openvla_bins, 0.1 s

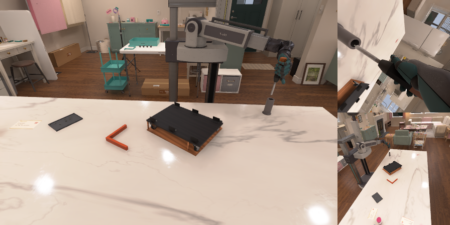R 534 -202 956, -89 42 -15, 40 60 -69, 0, tips 63 97 78, 21 46 89, 6 37 82, -11 34 77, -28 41 73. Base. Camera 573, -1 -86 -52

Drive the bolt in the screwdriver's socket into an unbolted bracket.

128 128 128 128 128 128 0 128 128 128 128 128 128 128 128 128 128 128 128 128 128 128 128 128 128
